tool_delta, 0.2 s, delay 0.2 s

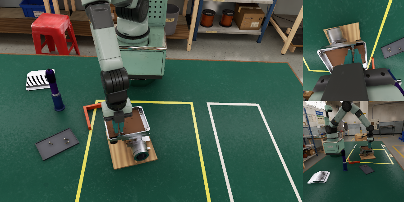R -85 720 596, 0 100 0, -96 0 -29, 8. Camera 869, 3 70 72, 100 -5 0

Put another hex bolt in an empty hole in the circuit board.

R500500503500500500498
